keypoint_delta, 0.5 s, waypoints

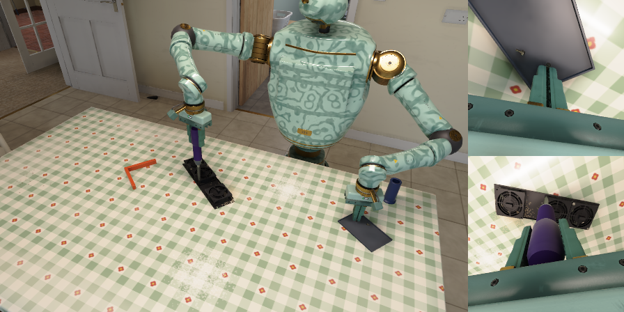R -128 615 952, -1 100 -1, -80 0 60, 37. L 428 806 775, -1 100 0, -98 -1 18, 2. Base. Camera 821, 0 58 81, 100 -1 0

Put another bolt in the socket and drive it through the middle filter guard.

R499503499494501507509501495 L500500500496501500505501499 B500500500
